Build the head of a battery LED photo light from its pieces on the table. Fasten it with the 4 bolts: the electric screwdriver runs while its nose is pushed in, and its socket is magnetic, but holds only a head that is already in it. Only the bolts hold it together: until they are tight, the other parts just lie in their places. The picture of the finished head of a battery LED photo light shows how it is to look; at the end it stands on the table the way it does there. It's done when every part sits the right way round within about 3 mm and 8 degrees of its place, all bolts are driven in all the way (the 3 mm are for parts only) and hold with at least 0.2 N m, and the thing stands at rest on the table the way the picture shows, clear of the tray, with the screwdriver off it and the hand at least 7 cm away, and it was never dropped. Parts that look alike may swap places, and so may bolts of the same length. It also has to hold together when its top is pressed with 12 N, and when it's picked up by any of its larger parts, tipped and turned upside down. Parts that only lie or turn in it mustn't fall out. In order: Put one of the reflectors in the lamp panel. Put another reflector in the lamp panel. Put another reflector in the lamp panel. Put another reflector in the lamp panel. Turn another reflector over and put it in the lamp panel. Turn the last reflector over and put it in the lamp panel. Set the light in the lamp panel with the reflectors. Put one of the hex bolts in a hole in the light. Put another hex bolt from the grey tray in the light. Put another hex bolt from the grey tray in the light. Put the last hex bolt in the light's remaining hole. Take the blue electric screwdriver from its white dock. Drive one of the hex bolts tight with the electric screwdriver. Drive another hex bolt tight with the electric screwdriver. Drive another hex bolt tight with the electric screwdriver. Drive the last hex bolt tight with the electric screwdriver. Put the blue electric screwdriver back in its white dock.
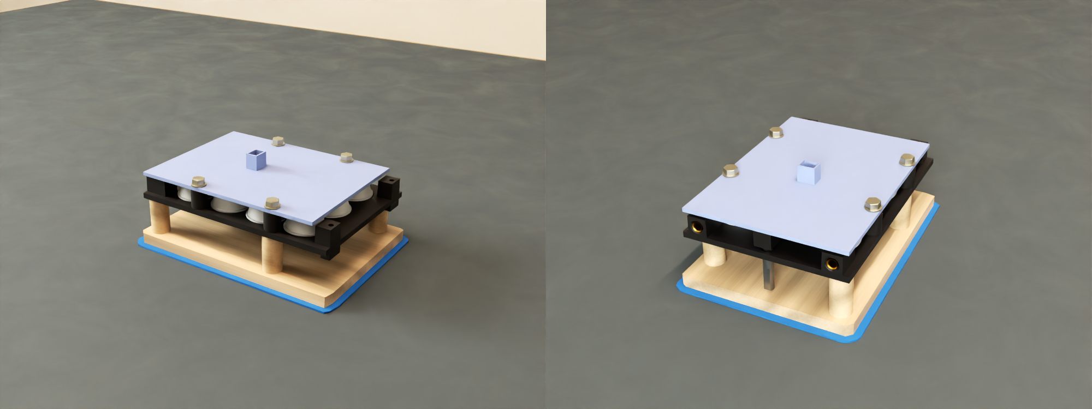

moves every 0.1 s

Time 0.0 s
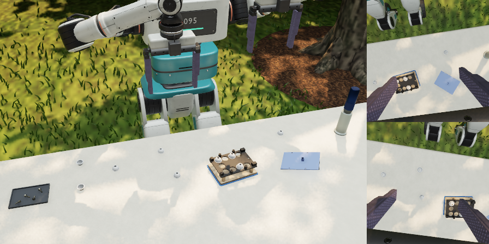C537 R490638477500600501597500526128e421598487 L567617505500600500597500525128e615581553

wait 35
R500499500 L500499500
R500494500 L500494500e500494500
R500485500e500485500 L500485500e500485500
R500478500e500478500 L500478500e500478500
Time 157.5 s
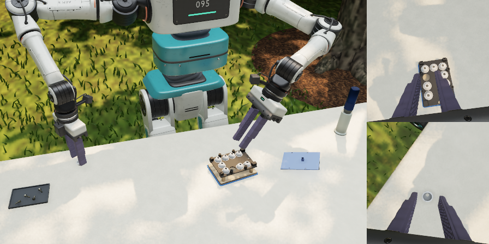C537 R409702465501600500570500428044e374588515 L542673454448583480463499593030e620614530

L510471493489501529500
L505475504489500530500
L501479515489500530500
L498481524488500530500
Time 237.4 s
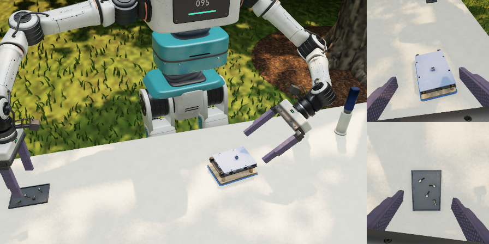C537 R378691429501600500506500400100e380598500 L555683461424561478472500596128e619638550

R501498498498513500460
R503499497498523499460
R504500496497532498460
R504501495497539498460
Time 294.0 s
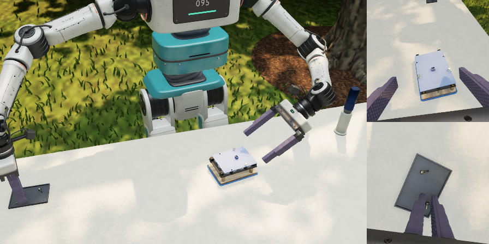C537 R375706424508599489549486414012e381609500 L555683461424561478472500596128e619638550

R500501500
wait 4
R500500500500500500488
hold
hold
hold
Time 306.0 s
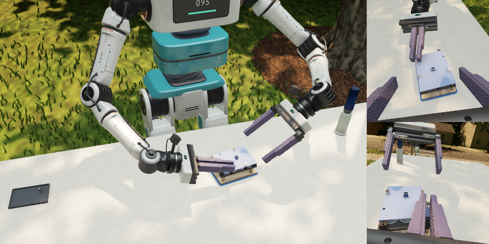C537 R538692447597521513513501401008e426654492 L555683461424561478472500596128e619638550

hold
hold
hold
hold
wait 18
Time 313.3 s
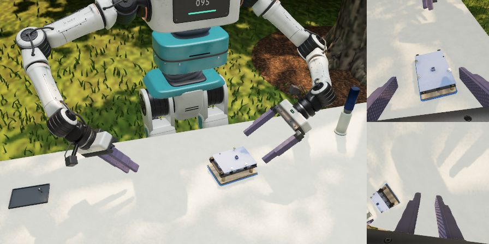C537 R455690442559580514426546549030e385608494 L555683461424561478472500596128e619638550

R442502497523534520500
R442502496521535520500
R442503496519536520500
R443503497516538520500
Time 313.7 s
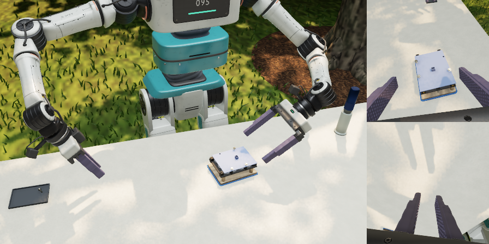C537 R430691440540591513457506590030e382602497 L555683461424561478472500596128e619638550

R443502497514539520500
R443501496512539520500
R442501495510540519500
R442501495507540519500
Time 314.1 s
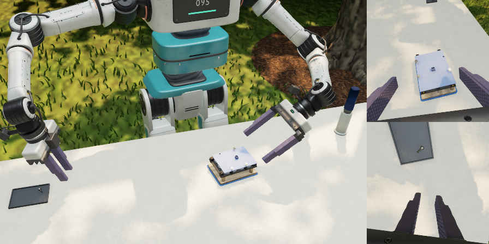C537 R408692438523597512510486599030e380599500 L555683461424561478472500596128e619638550

R443502496505540519500
R451505497503536516500
R461511498501528513500
R473516498500519509500
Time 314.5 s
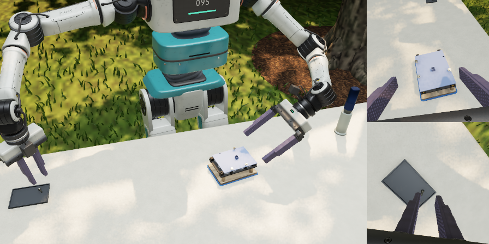C537 R385695437503599510564491576030e380599501 L555683461424561477472500596128e619638550

R486519499500510505500
R494517500500504503500
R499513500
R500507499
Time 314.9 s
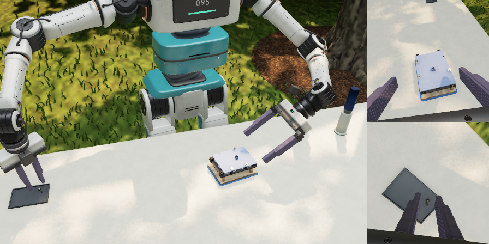C537 R382702437500600510569493572030e381602499 L555683461424561478472500596128e619638550

R500503500
hold
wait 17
R500500500500500500482
R500501500
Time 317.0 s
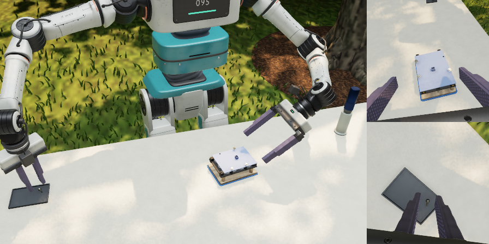C537 R382702437500600510569493572030e381602499 L555683461424561478472500596128e619638550

R500502500500501500500
R501505501
R501506501500501499500
R500506501
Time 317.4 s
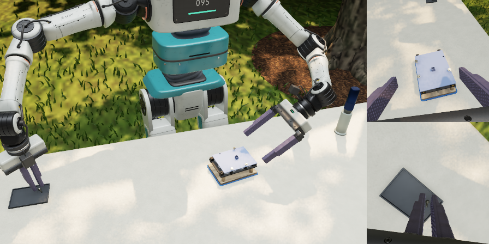C537 R382704437501600509570492571012e381603498 L555683461424561478472500596128e619638550

R500506501
R501505501
R500503500
hold
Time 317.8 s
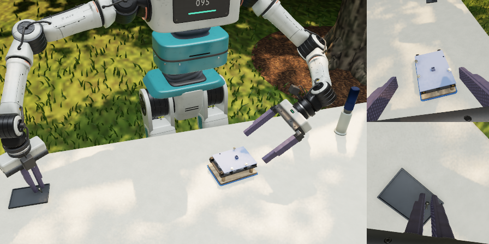C537 R383706437501600510570492571012e382604498 L555683461424561478472500596128e619638550

R500501500
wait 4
R500499500500500500488
hold
hold
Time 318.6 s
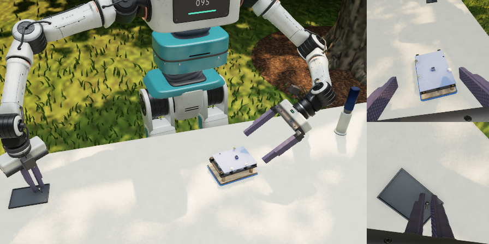C537 R383706437501600510570492571011e382604498 L555683461424561478472500596128e619638550

hold
hold
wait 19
R500497500
R501492500
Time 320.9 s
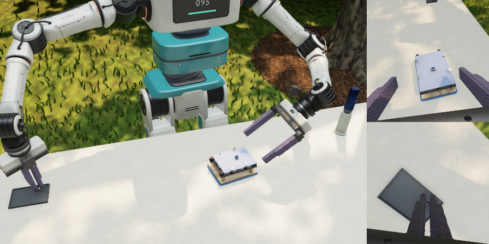C537 R383705437501600510570492571008e382604498 L555683461424561478472500596128e619638550

R504485501501497499500
R510482502501492497500
R520483503501485493500
R530486506501476489500
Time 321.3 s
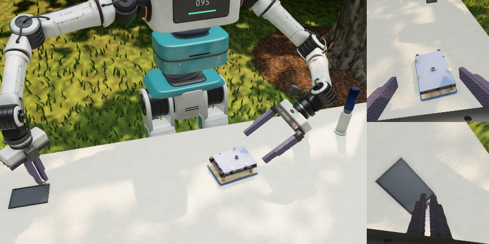C537 R389698438507599511556487582008e380601500 L555683461424561478472500596128e619638550

R541491508499468486500
R548494510498463483500
R550495510496461481500
R551495510494461480500
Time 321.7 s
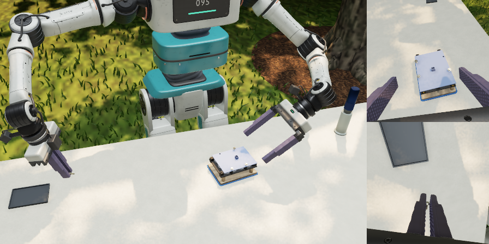C537 R410695443524596515499485599008e380600500 L555683461424561478472500596128e619638550

R550495510492462480500
R550495510490462480500
R551495510488463479500
R551495510486464478500
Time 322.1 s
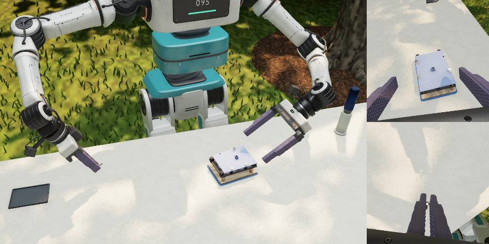C537 R432692447543588519444509582008e380601499 L555683461424561478472500596128e619638550

R551495510484465478500
R550494510482467478500
R550494511481468478500
R550493510479469478500
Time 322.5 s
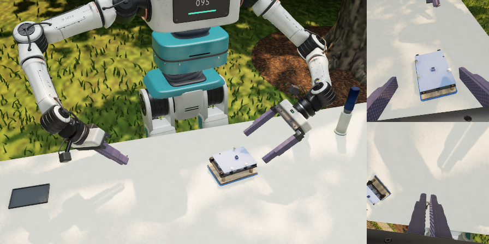C537 R454690452560576523422550539008e382605498 L555683461424561478472500596128e619638550

R550494510477470477500
R550494510475471476500
R550494510474473476500
R549494508472475477500
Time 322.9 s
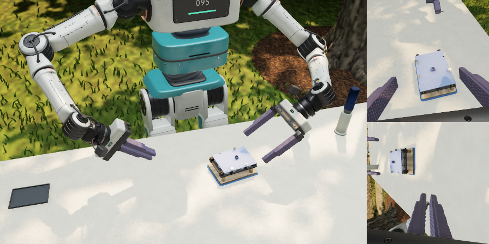C537 R476687456575561525441579483008e385613495 L555683461424561478472500596128e619638550

R549494509471477477500
R550493510470479476500
R549493509469481476500
R548493509468482476500
